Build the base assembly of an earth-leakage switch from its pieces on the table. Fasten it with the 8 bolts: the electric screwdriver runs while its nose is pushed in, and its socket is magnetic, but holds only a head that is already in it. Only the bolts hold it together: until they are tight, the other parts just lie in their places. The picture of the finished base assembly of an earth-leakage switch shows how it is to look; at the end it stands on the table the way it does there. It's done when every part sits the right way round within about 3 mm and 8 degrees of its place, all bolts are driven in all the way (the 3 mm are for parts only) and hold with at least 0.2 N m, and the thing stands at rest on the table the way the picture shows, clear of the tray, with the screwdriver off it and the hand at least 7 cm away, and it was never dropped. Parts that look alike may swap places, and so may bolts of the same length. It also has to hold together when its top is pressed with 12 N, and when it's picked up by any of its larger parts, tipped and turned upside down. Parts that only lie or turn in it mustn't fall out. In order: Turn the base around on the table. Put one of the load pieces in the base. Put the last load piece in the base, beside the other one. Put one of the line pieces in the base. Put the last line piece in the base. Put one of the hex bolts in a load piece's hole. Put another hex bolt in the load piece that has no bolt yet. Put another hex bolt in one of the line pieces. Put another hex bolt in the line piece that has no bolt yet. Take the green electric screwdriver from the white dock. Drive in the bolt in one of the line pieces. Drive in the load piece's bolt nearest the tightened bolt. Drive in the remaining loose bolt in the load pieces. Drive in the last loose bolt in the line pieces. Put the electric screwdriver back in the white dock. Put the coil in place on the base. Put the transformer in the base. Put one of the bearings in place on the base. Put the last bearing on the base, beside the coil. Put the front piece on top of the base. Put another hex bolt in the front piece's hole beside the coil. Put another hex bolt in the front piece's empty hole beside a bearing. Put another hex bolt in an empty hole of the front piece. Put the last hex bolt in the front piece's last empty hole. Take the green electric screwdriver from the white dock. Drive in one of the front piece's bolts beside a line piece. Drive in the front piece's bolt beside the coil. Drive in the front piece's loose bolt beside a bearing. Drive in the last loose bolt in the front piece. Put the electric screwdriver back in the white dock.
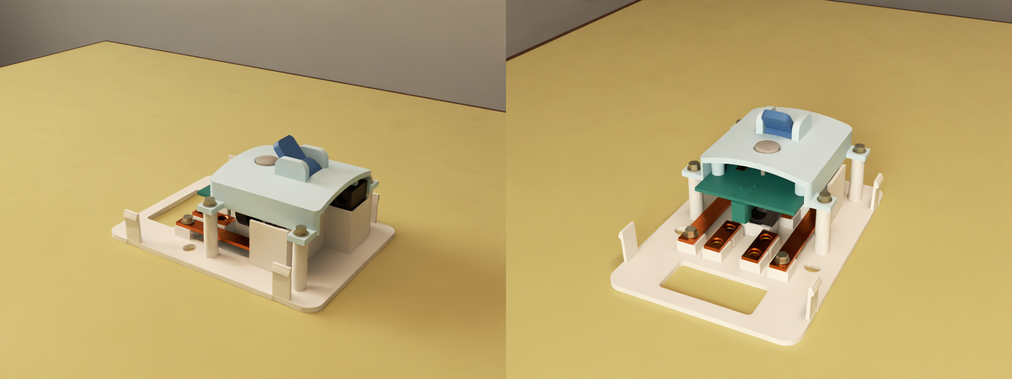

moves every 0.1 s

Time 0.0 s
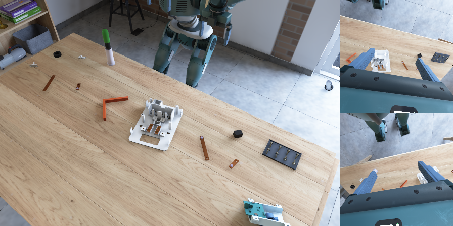C548 R486666576500600501582500443110e424645602 L547666506500600500582500443110e606627551

hold
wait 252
B502502500
B506506500
B510512500
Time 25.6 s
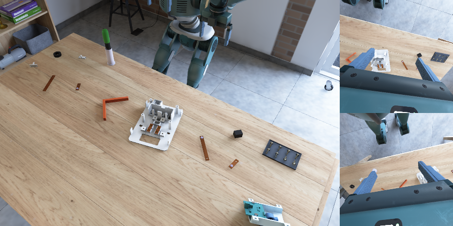C548 R486666575500600500582500443110e424645600 L548666504500600499582500443110e606627549

B515517500
B519521500
B523525500
B526528500
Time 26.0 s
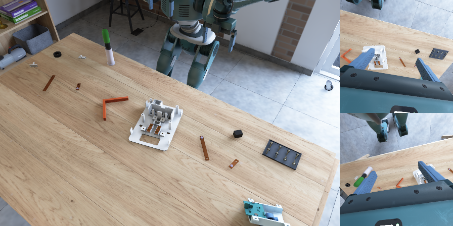C548 R489666562500600500582500443110e426645589 L551666492500600500582500443110e609627538

B529532500
B531534500
B533536500
B534537500
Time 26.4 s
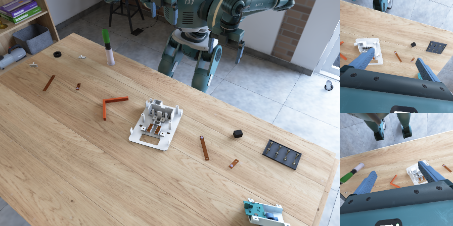C548 R494666543500600500582500443110e431645570 L555666472500600500582500443110e613627519

B534538500
B534538500
B534538500
B533536500
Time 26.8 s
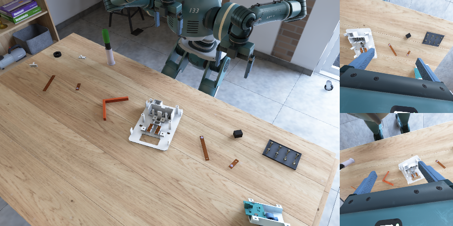C548 R499666521500600501582500443110e436645549 L561666451500600500582500443110e618627498

B531534500
B528531500
B525528500
B522524500
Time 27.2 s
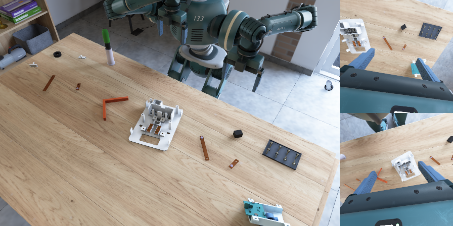C548 R503666505500600501582500443110e440645532 L565667434500600500582500443110e623627481

B518520500
B514515500
B510511500
B505506500
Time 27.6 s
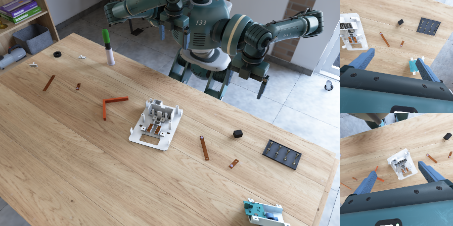C548 R505666497500600501582500443110e442645522 L567667426500600500582500443110e625627471

hold
hold
hold
hold
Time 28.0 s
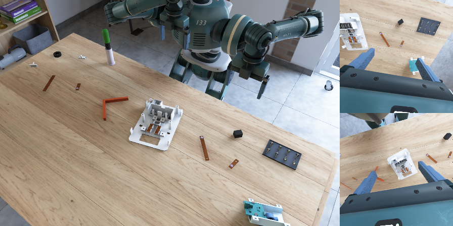C548 R505666497500600501582500443110e443645522 L567666426500600500582500443110e625627471

hold
hold
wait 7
R500501500500501500460
R499505498500502500460e498498503
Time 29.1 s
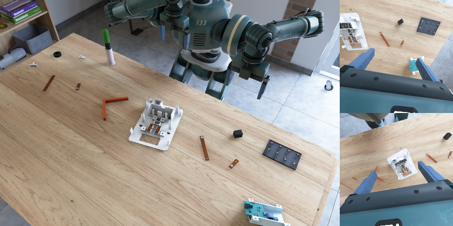C548 R505666497500600501582500443105e443645522 L567666426500600500582500443110e625627471

R498511496500505500460e494496506
R496519493500510500460e491492510
R494527490500514500460e490489513
R492535486500518500460e490492513
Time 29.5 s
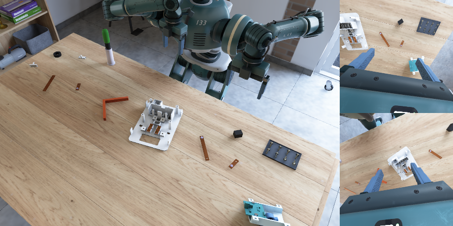C548 R504674494500600501574501433069e439642526 L567666426500600500582500443110e625626471

R490540484500521500460
R489543483500523500460
R489544483500523500500
R489544483499523500500
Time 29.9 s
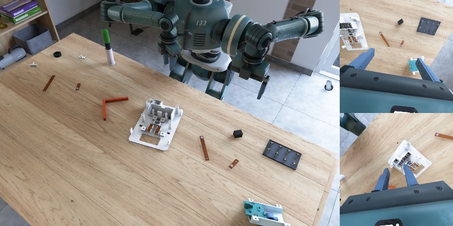C548 R499692487500600501548501412033e436646526 L567666426500600500582500443110e625627471

R490544482499523500500
R489544482500524500500e497517496
R489545482500524500500
R490546483499523500500
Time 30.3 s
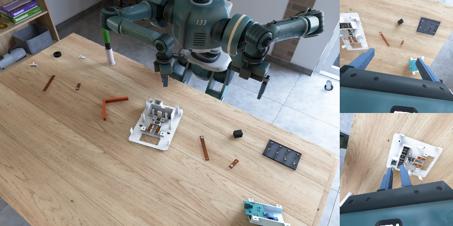C548 R495711479500600501515501401020e435654525 L567666426500600500582500443110e625626471

R491546483499522500500
R490543482500522500500
R490540483500521500500
R492534487499518500500
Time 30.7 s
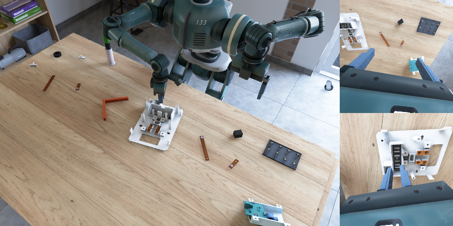C548 R490730472500600502483502402020e436664522 L567666426500600500582500443110e625626471

R494526490499514500500
R496516493499509500500
R498509496500505500500
hold
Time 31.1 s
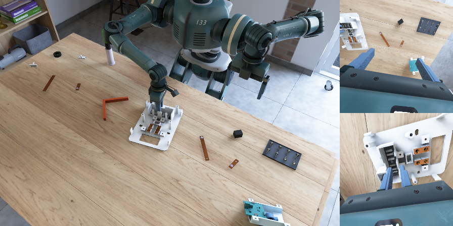C548 R489738469500600501468501405020e437669521 L567666426500600500582500443110e625626471

hold
R500500500
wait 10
R500501500
R500504499
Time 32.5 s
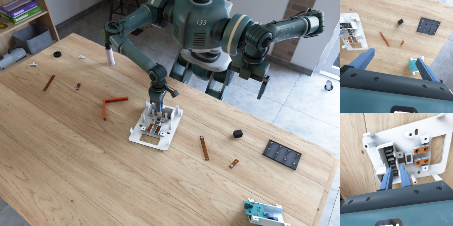C548 R489738469500600501468501405020e437669521 L567666426500600500582500443110e625626471

R500509499499500501500
R500514499
R500516499
R500515498
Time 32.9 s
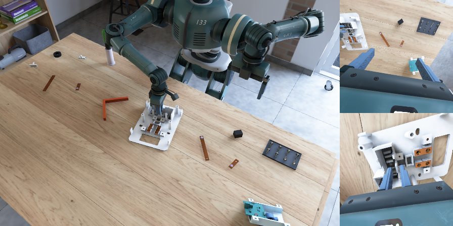C548 R488743468499600500468500405020e438671521 L567666426500600500582500443110e625626471

R500513499
R500511500
R500509500
R500506499
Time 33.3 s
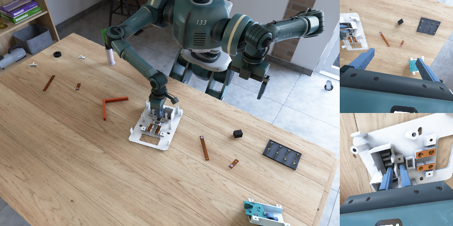C548 R488748468499600500468500405020e438674520 L567666426500600500582500443110e625626471

R500503500
R500501500
R500501500500500500480
hold
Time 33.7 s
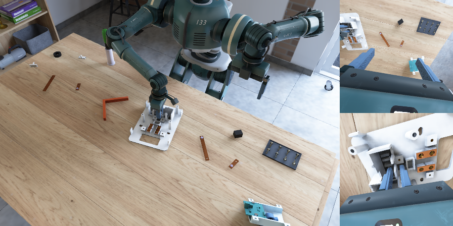C548 R488749468499600500468500405019e438675520 L567666426500600500582500443110e625626471

hold
hold
hold
hold
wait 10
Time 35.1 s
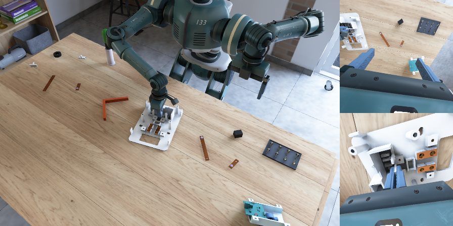C548 R489749468500600500468500405004e438675520 L567666426500600500582500443110e625626471

R500498500 L499503502
R500496500 L498507506
R500491500 L496513511
R500486499499500500500 L494518516
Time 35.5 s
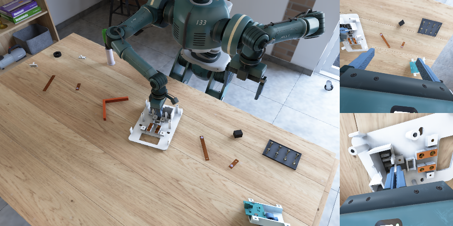C548 R488747468500600500468500405004e438674520 L565670429500600500582500443110e626627471

R500481499499502500500 L492525521
R500480498499505500500 L490530525
R501481498499510500500 L489532527
R501484497499513500500 L489532527
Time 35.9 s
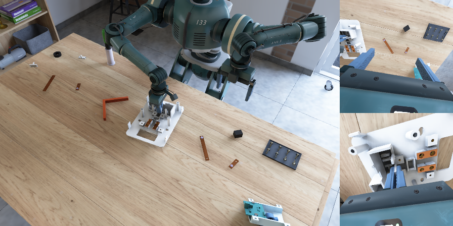C548 R489740467500600500458500409004e438671521 L561683440500600499582500443110e629631471

R501488495499517500500 L490528524
R501493494500521500500 L492522520
R501496494500523500500e506496496 L495515514
R501497494500524500500 L497509508e501504499
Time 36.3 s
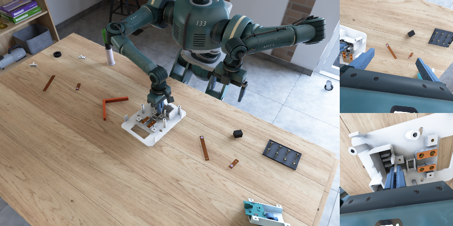C548 R489738465500600500432500426004e439669519 L558692447500600499582500443110e629633470

R501498493499525500500 L499504504
R501498493499525500500
R501501494500524500500
R501498493500524500500
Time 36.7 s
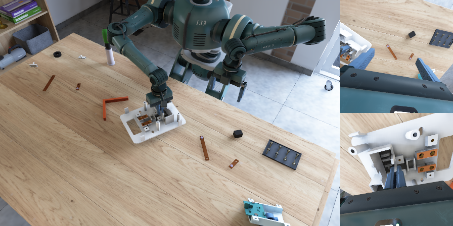C548 R489738462500600500410500456004e441668518 L558692448500600500582500443110e629633470

R501498494499525501500
R502498495499525501500
R501498494500525500500
R501498493500524500500
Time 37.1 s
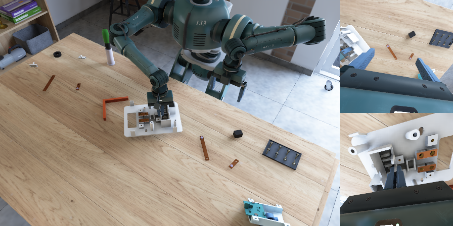C548 R490738460500600500400500492004e443668517 L558692448500600500582500443110e629633470

R501499494500524500500
R501498494500525500500
R501498494500525500500
R501498494500525501500
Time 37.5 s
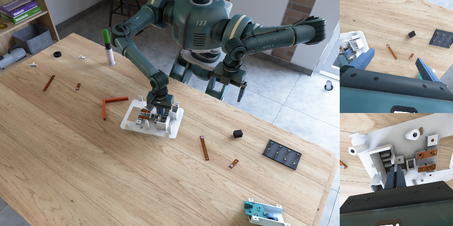C548 R490738457501600500404501529004e445669515 L558692448500600500582500443110e629633470

R501499494500525501500
R501498494500525500500
R501498494500524500500
R501498493500524500500
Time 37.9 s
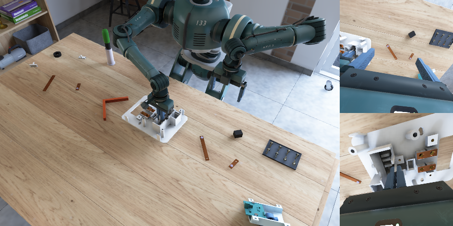C548 R491738454501600500421500562004e447669514 L558692448500600500582500443110e629633470

R501498494500525500500
R501498494500525500500
R501498494500525500500
R501499494500525500500
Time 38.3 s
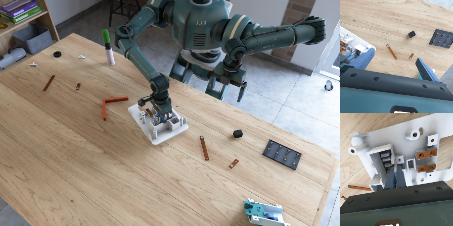C548 R492738452501600500450501586004e450669513 L558692448500600500582500443110e629633470

R501499494500524500500
R501498494501524500500
R501498494501525500500
R501498494500525500500
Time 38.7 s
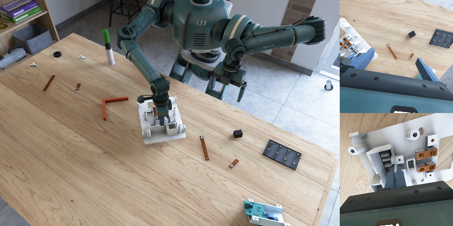C548 R492738449501600500485500599004e452669511 L558692448500600500582500443110e629633470

R501498494500525500500
R501498494500525500500
R501498494501525500500
R501498494501524500500
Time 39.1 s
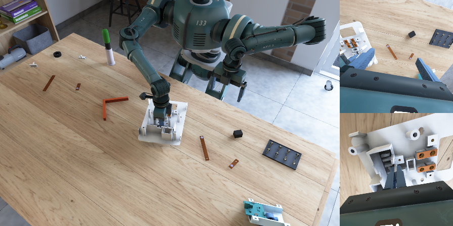C548 R493738446501600500522500598004e455670510 L558692448500600500582500443110e629633470

R501499495500523500500
R501502495500521500500
R501505496500518500500
R501508497500514500500
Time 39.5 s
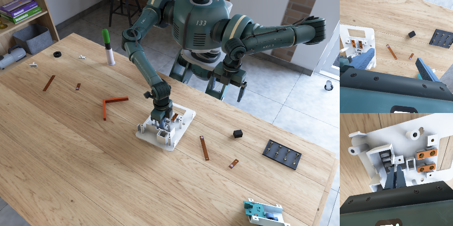C548 R493740444500600499549500587004e458670509 L558692448500600500582500443110e629633470

R500510498500510500500
R500512498501506499500
R501511499501503499500
R501510500
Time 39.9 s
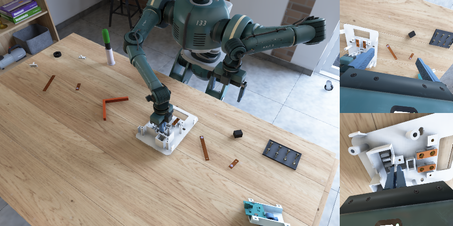C548 R493745443501600500557500582004e460674509 L558692448500600500582500443110e629633470

R500506501
R499503500500500500500
R500500500
hold
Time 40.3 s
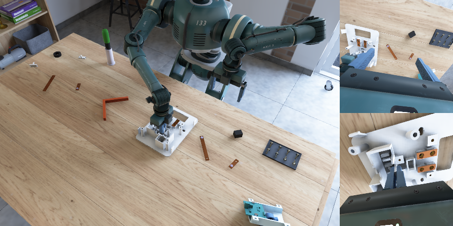C548 R493747443501600500557500582004e460675509 L558692448500600500582500443110e629633470

hold
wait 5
R500499500
R500500501
R500502501
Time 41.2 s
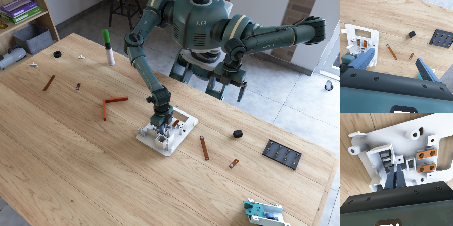C548 R493748443501600500557500582004e460675509 L558692448500600500582500443110e629633470

R500503500
R500503500
R500502500500501500500
R500502501
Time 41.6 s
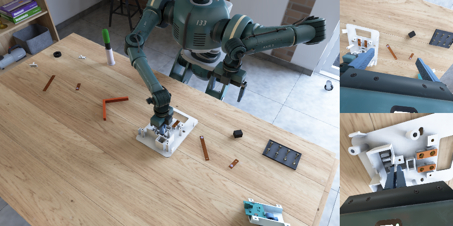C548 R493749443501600500557500582004e460676509 L558692448500600500582500443110e629633470

R500503501
R500498500
hold
hold
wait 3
